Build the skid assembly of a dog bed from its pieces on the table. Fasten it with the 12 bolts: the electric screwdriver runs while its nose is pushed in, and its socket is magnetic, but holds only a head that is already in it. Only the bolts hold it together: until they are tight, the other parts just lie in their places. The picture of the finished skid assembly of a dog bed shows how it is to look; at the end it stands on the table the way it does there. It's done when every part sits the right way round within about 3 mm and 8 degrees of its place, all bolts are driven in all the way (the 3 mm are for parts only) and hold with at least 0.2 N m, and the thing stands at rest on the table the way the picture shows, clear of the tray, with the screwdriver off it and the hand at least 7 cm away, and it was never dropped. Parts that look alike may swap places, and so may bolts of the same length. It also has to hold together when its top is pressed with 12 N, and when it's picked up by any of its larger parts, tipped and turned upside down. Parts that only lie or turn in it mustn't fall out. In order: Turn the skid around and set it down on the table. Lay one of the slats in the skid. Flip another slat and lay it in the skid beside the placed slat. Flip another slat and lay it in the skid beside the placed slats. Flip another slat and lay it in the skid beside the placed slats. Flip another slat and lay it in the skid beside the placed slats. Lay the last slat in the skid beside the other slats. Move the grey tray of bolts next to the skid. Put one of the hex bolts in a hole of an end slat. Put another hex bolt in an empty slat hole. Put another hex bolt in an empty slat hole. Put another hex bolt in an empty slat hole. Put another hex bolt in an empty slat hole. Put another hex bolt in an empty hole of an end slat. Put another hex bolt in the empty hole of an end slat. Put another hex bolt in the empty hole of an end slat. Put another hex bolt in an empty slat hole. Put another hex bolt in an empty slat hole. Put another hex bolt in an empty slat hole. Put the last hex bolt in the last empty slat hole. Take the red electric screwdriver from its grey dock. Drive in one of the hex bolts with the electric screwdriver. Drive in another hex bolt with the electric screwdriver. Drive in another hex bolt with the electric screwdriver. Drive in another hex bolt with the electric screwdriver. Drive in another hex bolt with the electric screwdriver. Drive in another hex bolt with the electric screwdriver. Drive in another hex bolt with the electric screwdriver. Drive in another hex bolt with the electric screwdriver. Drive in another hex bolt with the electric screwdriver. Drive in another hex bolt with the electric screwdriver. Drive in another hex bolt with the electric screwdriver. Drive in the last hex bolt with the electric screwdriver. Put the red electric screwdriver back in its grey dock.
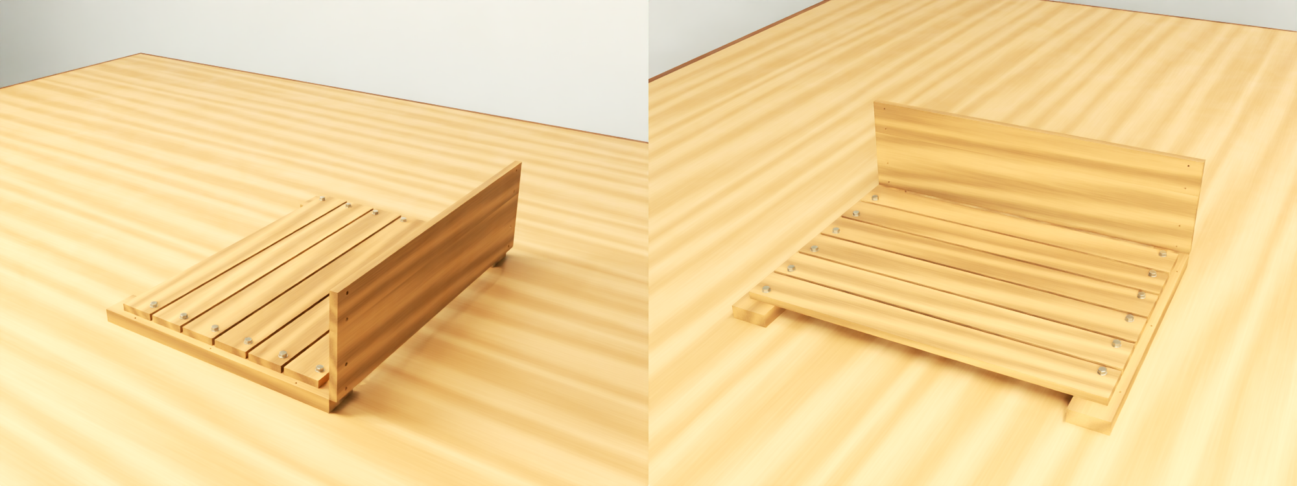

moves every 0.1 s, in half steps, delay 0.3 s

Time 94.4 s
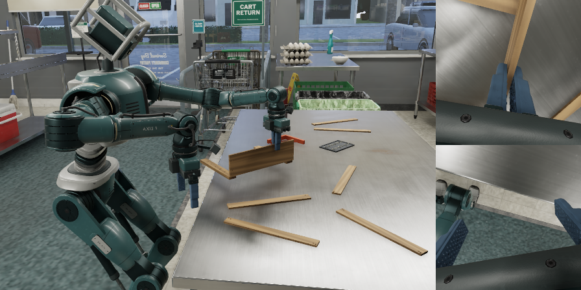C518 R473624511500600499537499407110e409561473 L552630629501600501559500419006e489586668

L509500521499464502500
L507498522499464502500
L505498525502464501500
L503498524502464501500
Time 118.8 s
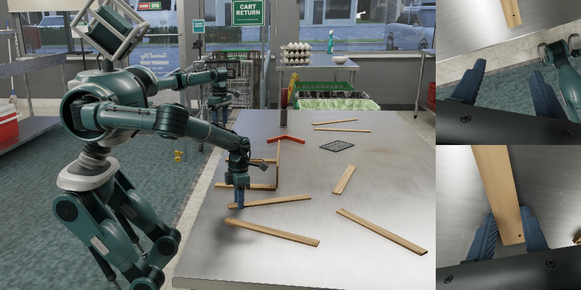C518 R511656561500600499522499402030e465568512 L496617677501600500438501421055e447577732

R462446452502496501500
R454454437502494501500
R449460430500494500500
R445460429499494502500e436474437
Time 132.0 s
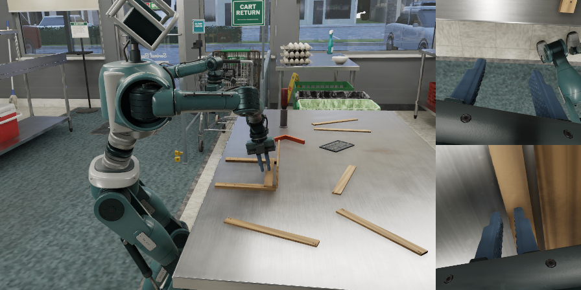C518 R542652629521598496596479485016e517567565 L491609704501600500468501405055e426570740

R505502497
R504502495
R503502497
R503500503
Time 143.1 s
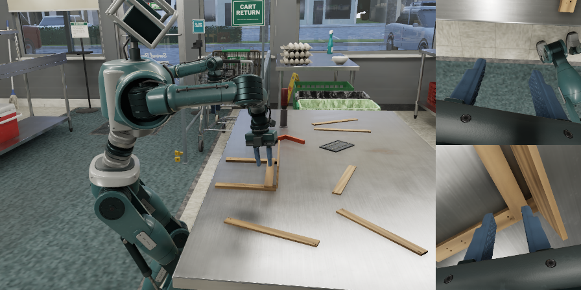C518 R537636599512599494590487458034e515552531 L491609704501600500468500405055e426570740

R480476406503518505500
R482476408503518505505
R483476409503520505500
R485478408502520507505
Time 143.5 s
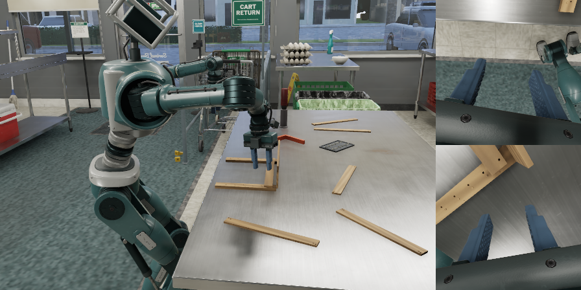C518 R532630578507600495583491444043e506551509 L491609704501600500468500405055e426570740

R486476406503518505500
R485476410502518504503
R486480422502516504500
R487486441502510504500
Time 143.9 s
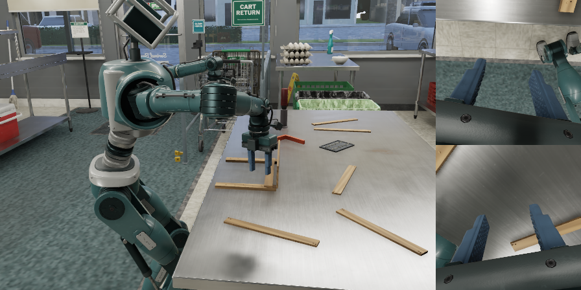C518 R529625557503600498574496433053e490553491 L491609704501600500468500405055e426570740

R495492469
R499498492500502500500
hold
hold
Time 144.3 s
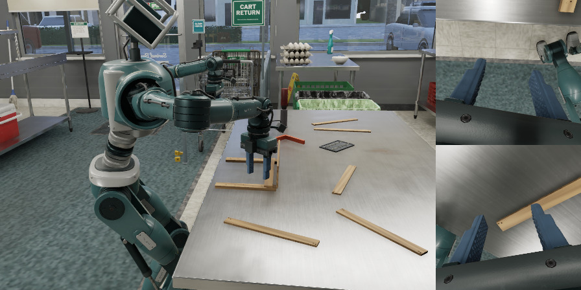C518 R526621542500600500567500426056e479556483 L491609704501600500468501405055e426570740

hold
hold
R500496500e503490503 L500496500
R500484500e502478501 L500484500
R502470501e502466501 L500470500e500472500
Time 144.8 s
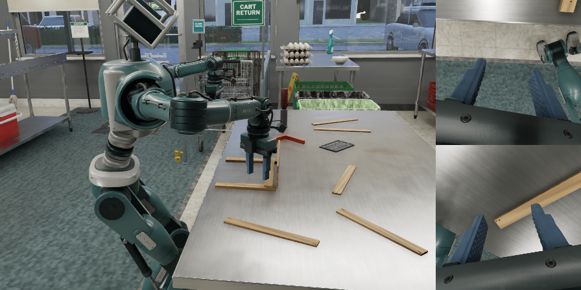C518 R526621542500600500567500425056e479556483 L491609704501600500468501405055e426570740

R500464500e502464501 L500464500e502468501
R500470500e500470500 L500472500e500472500
R500486500 L500486500
hold
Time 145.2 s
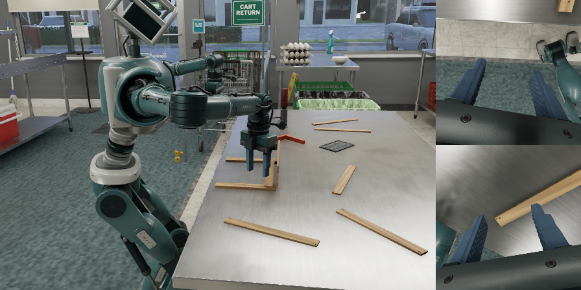C518 R526616542500600500567500425056e479549483 L491604704501600500468501405055e426564740

hold
hold
hold
hold
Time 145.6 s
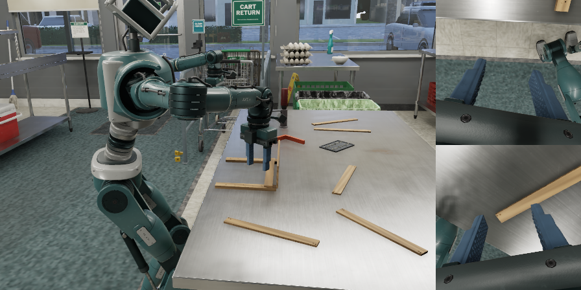C518 R526614542500600500567500425056e479548483 L491602704501600500468501405055e426563739

hold
B500503496
B501509490
B503515483
B504520477
B504525472
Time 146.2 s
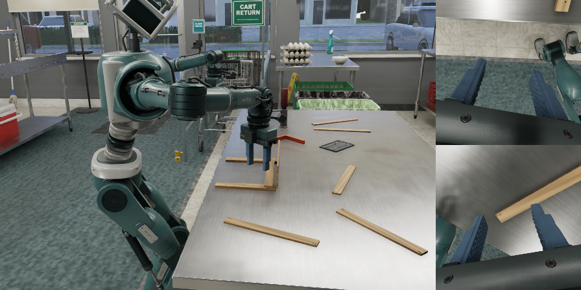C518 R525614541500600500566500425056e477548484 L491601704501600500468501405055e428563741

B505529467
B506532463
B507533461
B507534461
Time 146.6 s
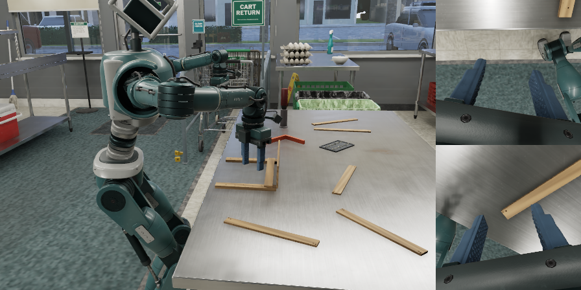C518 R520614543500600500560500420056e467548490 L499601708501600500461501408055e439563750

B506534461
B506532463
B505529466
B505526470
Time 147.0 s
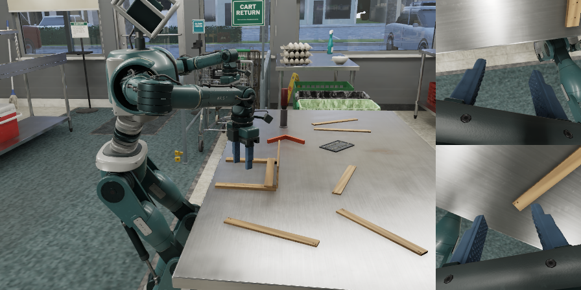C518 R512614547500600500550500413056e453548500 L511601713501600500450501414055e457563762

B504522474
B503517480
B502511487
B501505494
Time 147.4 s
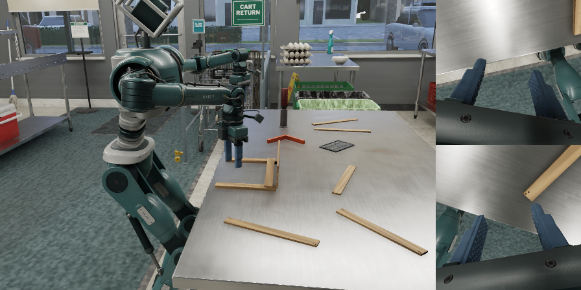C518 R506613550500600500541500409056e443548509 L521601716501600500441501419055e472563770

hold
hold
hold
hold
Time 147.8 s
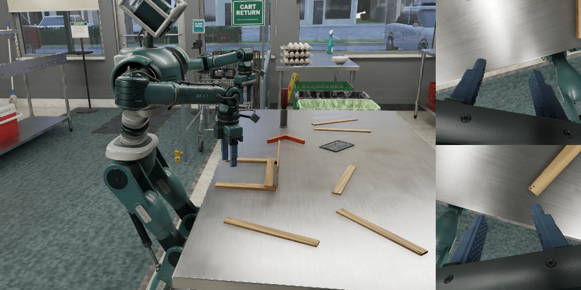C518 R504613551500600500538500407056e440548512 L525602716501600500438500421055e476563771

hold
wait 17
R498510493500510500500
R496526483500524500500
R497536476500532500500
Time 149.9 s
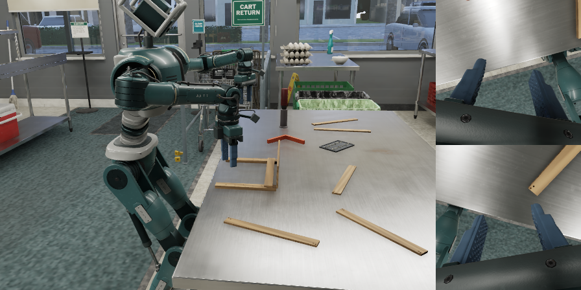C518 R504613551500600500538500407056e440548512 L525601716501600500439501421055e476563771

R498536475500536500500
R498538475500536500500
R497540473500536500500
R498540475500536500500
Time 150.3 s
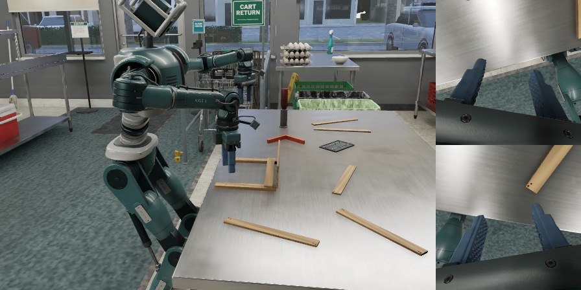C518 R503619548500600500520500402056e438550511 L525601716501600500439501421055e476563771

R499540473498536499500
R499540473498536499500
R498540472500536500500
R495544475500536500500
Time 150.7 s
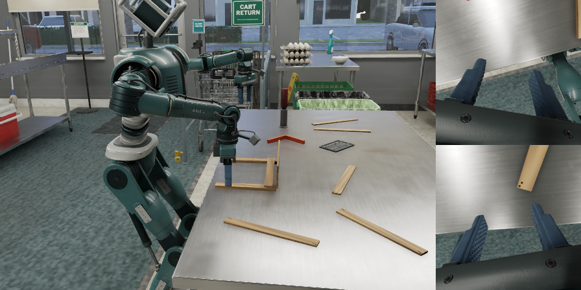C518 R503628542499600500492500400056e437552511 L525601716501600500439501421055e476562771

R495548478500536500500
R497550482500532500500
R499550492500522500500
R500536497498512499500
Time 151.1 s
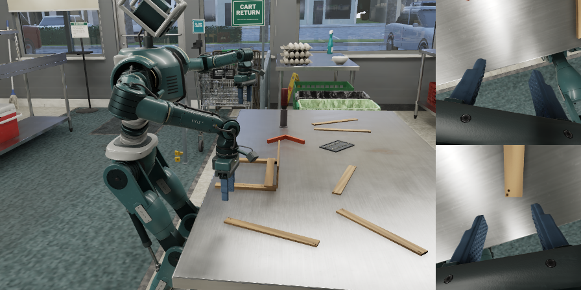C518 R502638536499600500464499407056e437554511 L525601716501600500439501421055e476562771

hold
R500502500500500500500
hold
hold
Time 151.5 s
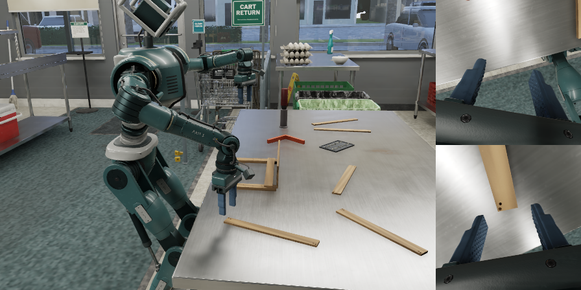C518 R502647534499600499451499413056e439556511 L525601716501600500439501421055e476562771

hold
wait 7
R501500498500500500497
R518504492
R536510483500500500494
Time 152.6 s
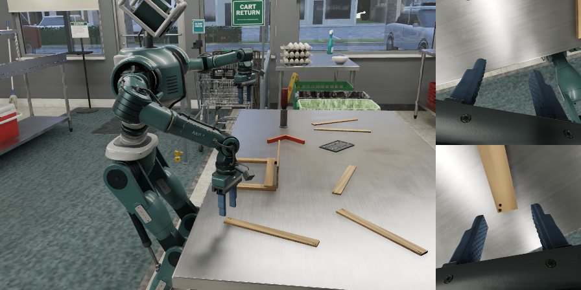C518 R502647534499600499451499413056e439556511 L525601716501600500439501421055e476563771

R549514476
R559516471500500500497
R558520473
R551524478
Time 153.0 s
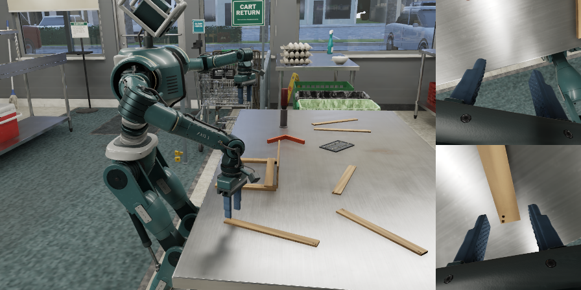C518 R509649530499600500451499413049e446556513 L525601716501600500439501421055e476563771

R530526486
R510526495
R500520500
R500512500
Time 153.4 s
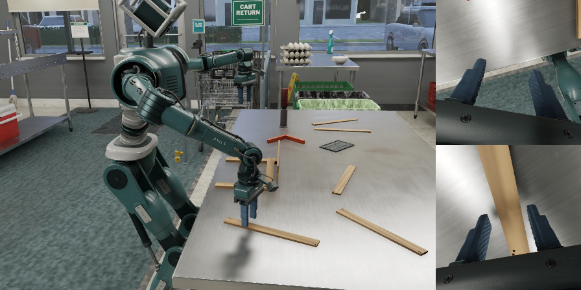C518 R519654526499600500451499413046e456559516 L525601716501600500439501421055e476562771

R498506499
hold
hold
hold
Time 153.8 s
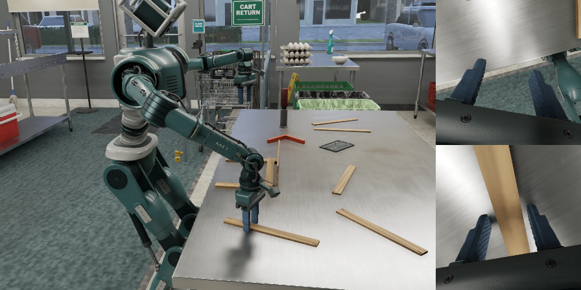C518 R519657526499600499451499413046e457561517 L525601716501600500439501421055e476562771

R498504499500500500460
R498504499500500500460
R498504499500500500460
R500504500500500500465
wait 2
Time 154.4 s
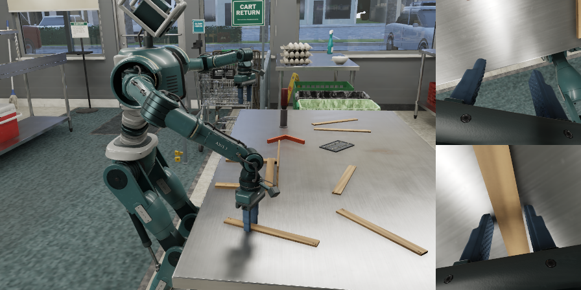C518 R519657526499600499451499413031e457561517 L525601716501600500439501421055e476562771

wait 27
R498490499 L501502490495498503500
R500468497 L498506475487494510500
R504446514501500498500e487474494 L497508466481492516500
R506436539504498498500 L499508465480492514500e512510492
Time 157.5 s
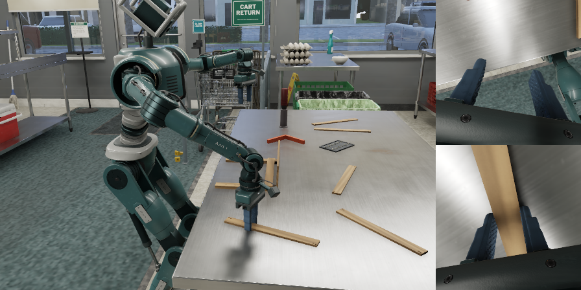C518 R519656525499600499451499413030e456560516 L525602716500600498439499421055e476563771

R509444566e503478500 L499508465480492514500
R512458587504500498500 L496506465480492514500
R516466598505498497500 L497504463478492513500
R515472602505498497500 L497506463478492513503
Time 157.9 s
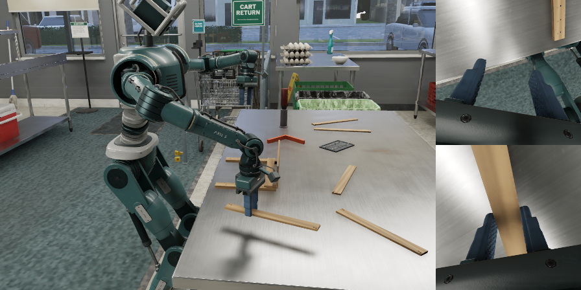C518 R520644533500600501452501412030e454556515 L524603708489598483445480419055e479565769

R515472602504498498500e541486520 L499506462478492513500
R513472601506498500500 L497506463478492513497e503514497
R515472600507500498500e544488525 L497508466478490510500
R513470598505500497500 L499508465478492510500
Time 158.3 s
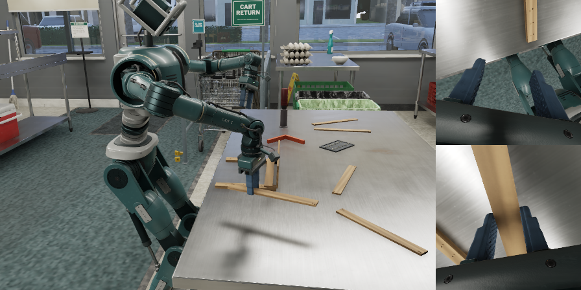C518 R523637556502600504453505412030e461553519 L524604699481592467453462420058e480567768

R513470601505498497500 L499506465477492512500
R512474600505498497500e548490536 L497508463477492512500
R512472600511496494500 L499506465478492510500
R513470601519494490500 L499506465478492510503
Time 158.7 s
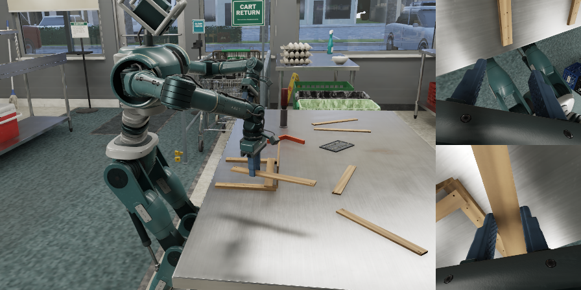C518 R526630578504600508453509412030e472551525 L523606692476583450463445426054e480570767

R512472590526494488500e517500514 L500506463477492509500
R508478573530494486500 L497508463477492509496
R507482559533492486500 L497508463477490509500
R506484548533490486500 L499508465477490509500
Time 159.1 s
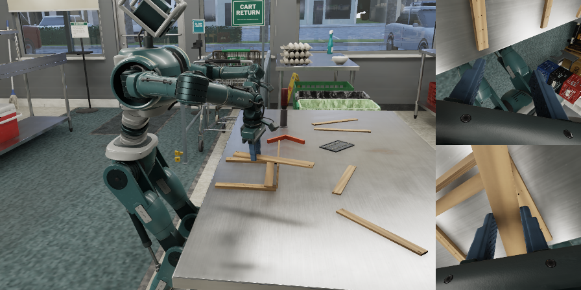C518 R529624599510597521458523412030e479550531 L523607683473571435472430435057e480574766

R509486539533492486500 L499508465477492509500
R506490536533492486500 L499508465478492507500
R504490532533492486500 L497508463478492507500
R502490528535492487500 L496506465475492508503e495518496
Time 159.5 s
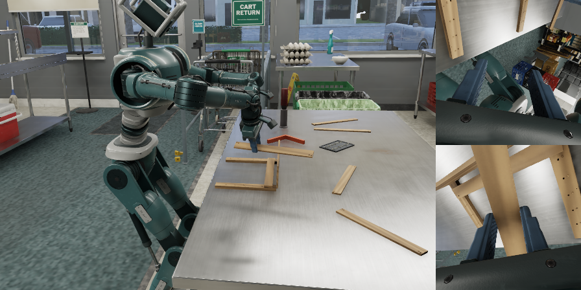C518 R531621611517588545467548419030e476555528 L523609676473556422482417447052e479579766

R502492525533492489500 L497506466475492508500
R505494522533492489500 L497508466476490506496
R505494522533492489500 L497508466476490506500
R502494523535492490500 L496506465476492506500
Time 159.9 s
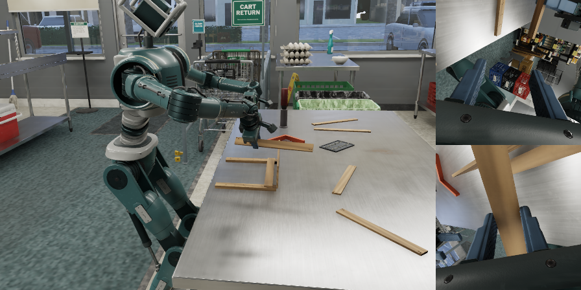C518 R531619618522571567477570432030e472563525 L522610668475540411490408462055e478583764

R502494523535492490500 L497506463476492506500
R503494521533492492500 L497506463475492505500
R502492523533492492500e487560515 L497506463476492503500
R502492523535492490500 L497508463476492503500
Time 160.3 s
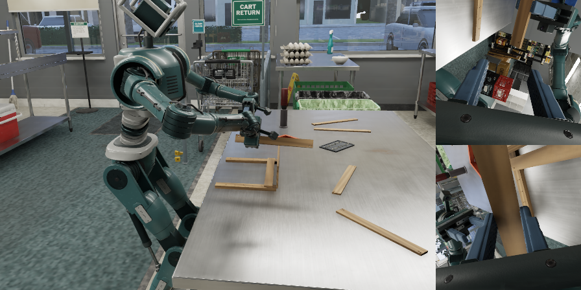C518 R532617622522550584487587452030e467575525 L521612660480522404496402479051e476591761

R503494524533492492500 L499506462480492504500
R503494524535492493500 L497504461487494502500
R503492524535492493500e489572543 L494502461493498499500
R503492521534492495500e488572551 L493502462497500500500
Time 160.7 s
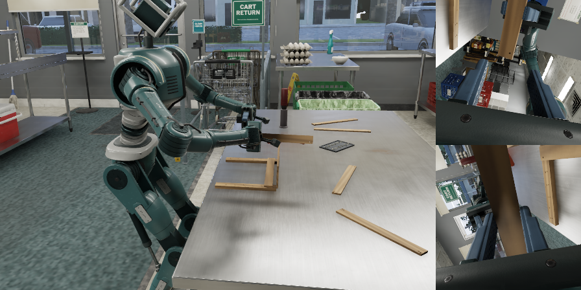C518 R533616627518525595494597475030e464589530 L521613652486504401500400496051e474600756

R501496514524494497500 L494500464499500502500
R500500506510498498500 L495500466
L495500475
hold
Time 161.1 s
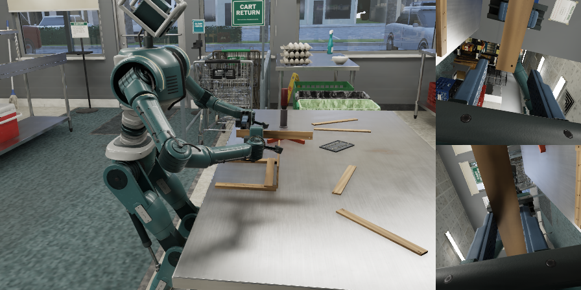C518 R534614632513502599499600499030e462603539 L520613643487500401501400500051e475604751

hold
hold
hold
L500500500
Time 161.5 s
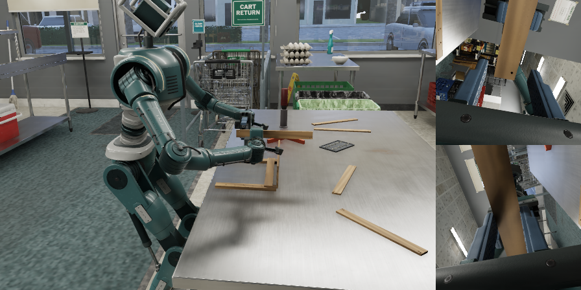C518 R534614632513501599499600499030e462603539 L519613640487500401501400500051e476605749

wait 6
L500500500500500500496
L501500493
L504500483
L505500475
L507500474500498500495
L508500475
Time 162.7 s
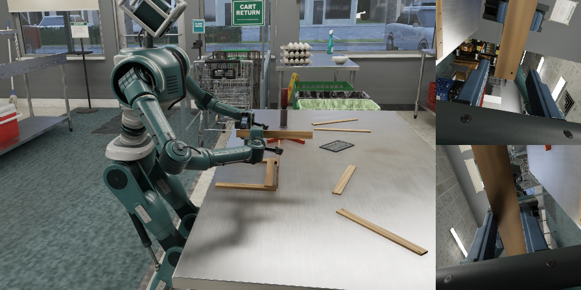C518 R534614632513501599499600499030e462603539 L519613639487500401501400500047e477606748

L507500477e517500486
L504500483
hold
hold
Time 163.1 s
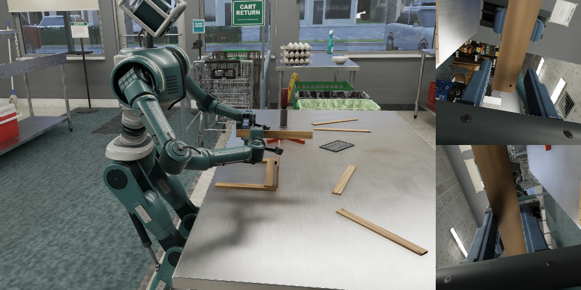C518 R534614632513501599499600499030e462603539 L521613633487500401500400500042e480607744

L500500500500500500460
L500500500500500500460
L500500500500500500462
R500500500
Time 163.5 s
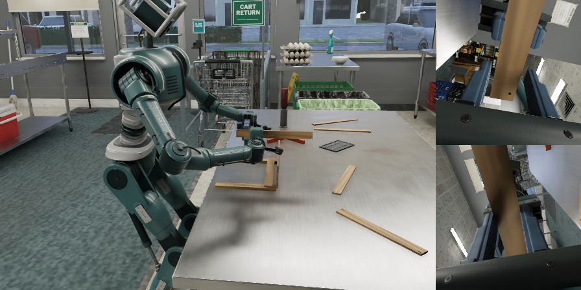C518 R534614632513501599499600499030e462603539 L521613632488500401501400500042e481607744

hold
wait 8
R500500500500500500514
R500500500500500500512
hold
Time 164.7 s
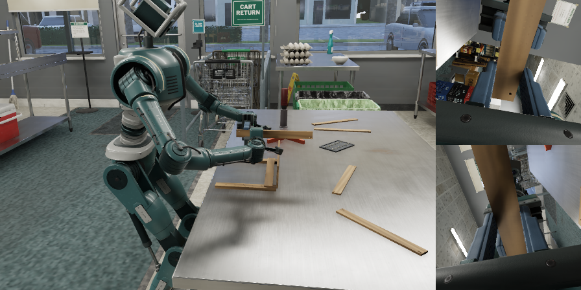C518 R534614632513501599499600499030e462603539 L521613632488500401501400500030e481607744

hold
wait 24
R500500497500500500505
R497500482e489506498
R494500461500500500510
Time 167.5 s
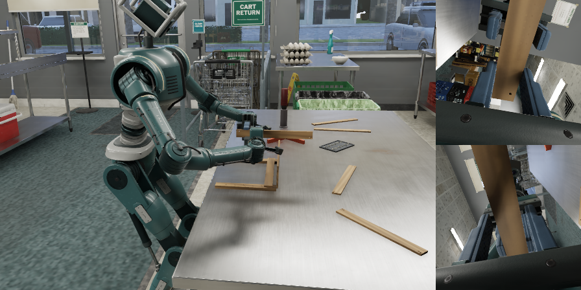C518 R534614632513501599499600499042e462603539 L521613632488500401501400500030e481607744

R491502440497498500500e468506485
R489502424492496501500 L500502500500502500500
R482502423482494503500 L503504505510510498500
R479500429472492502500 L508506509522518495500
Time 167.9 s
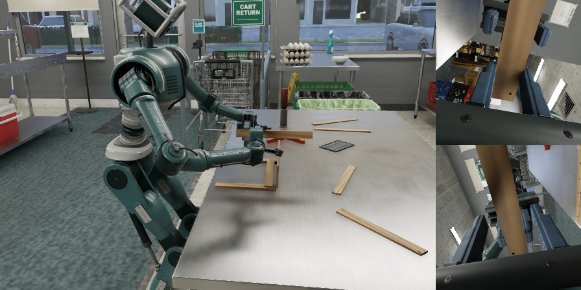C518 R532614624513502599499600498054e458604537 L521613632488500401501400500030e481607744

R480502441467490501500 L511508512528524495500
R481502452467488501505 L511508515526526494500
R481502455466488503500 L511508515526524491500
R479500453466488503500 L510508513526524491500
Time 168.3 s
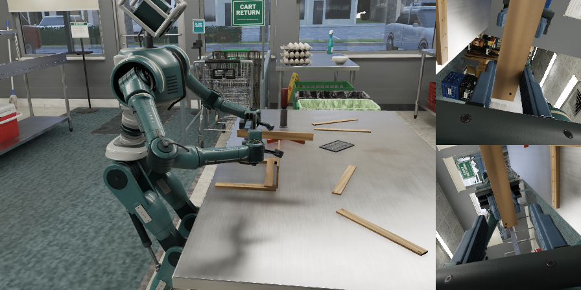C518 R528615608507521598499598479054e454595528 L523615633476514404497401486030e488601743

R481502452467488501497 L510508513525524490500
R481504452469488500500 L510508513525524487500
R478502452467488498500 L510508513525524487500
R478500452466488497500 L511508512523524486500
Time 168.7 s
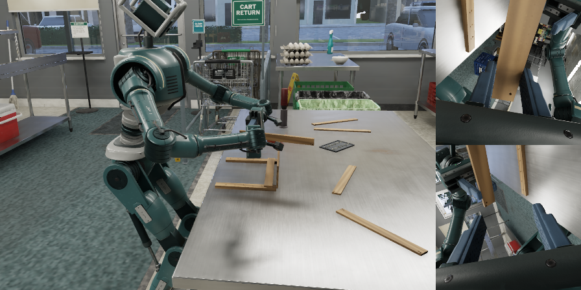C518 R524615598498545589500589455056e454586522 L525617636460534415486406469030e497594739

R478502452466488497500 L512508513522524484500
R481504452469490497500 L511508512522526484500
R481504452469490497500 L511506512523526483500
R479504450467488495500 L510506513521524481500
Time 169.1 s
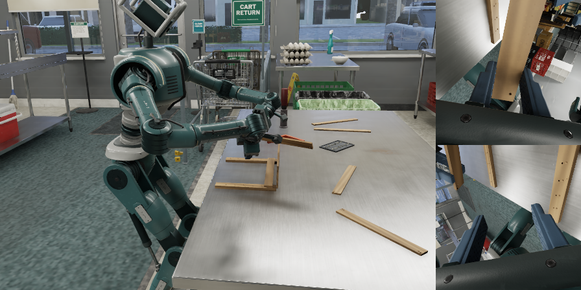C518 R519615587492566574507575434056e453579519 L527619639450553431469415457030e505588733

R479502450468488494500 L510508513520524480500e522468477
R481500452468488494500e491472489 L508508512517524480500
R482500453467488493500 L509508511517524480500
R481500455467490493500 L511508512517524477500
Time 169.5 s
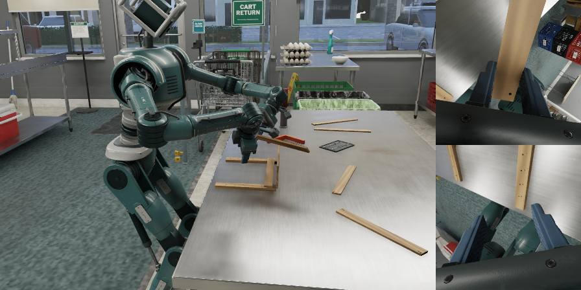C518 R514616576490583555515556419056e450574517 L529620642448570451449428452030e511581727

R479502453467490493500 L510508513515524476500
R479500453468488491500 L510508513514524478500
R481502452468488491500 L510508513514524478500
R479502450469488490500 L511508512514524475500
